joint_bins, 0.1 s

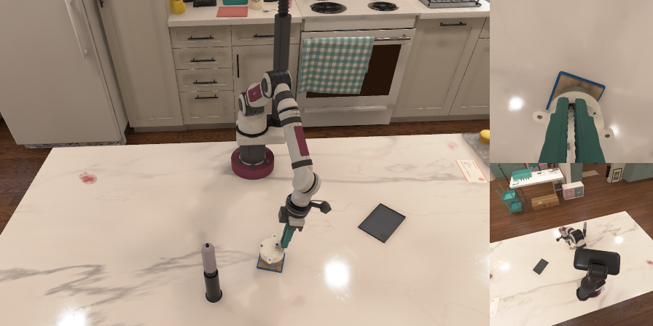R joints -15 45 87 -29 61 97, 447 74 79, 0 -18 -98, 100 0 0, 6. Camera 1133 -48 964, -77 1 -64, 3 100 -2

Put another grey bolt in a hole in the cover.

128 128 128 128 128 128 67
